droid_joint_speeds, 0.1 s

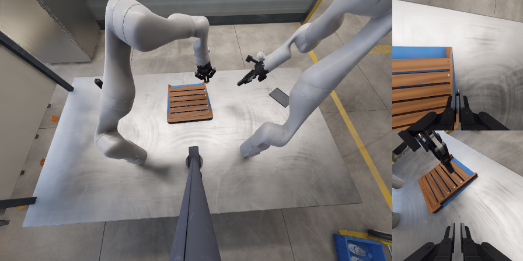R joints -21 25 5 113 -40 66 103, 422 -304 187, 1 60 -80, 80 -48 -35, 10. L joints 46 43 11 75 -20 57 -31, 485 -105 151, -1 -21 -98, 3 -98 21, 4. Camera -104 -3 800, 36 -2 -93, -6 -100 0

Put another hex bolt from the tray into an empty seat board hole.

[0.07, 0.10, 0.34, -0.15, 0.20, -0.09, -0.87, 0.88, 0.05, 0.62, 0.21, -0.83, 0.26, 0.55, -0.25, 1.00]
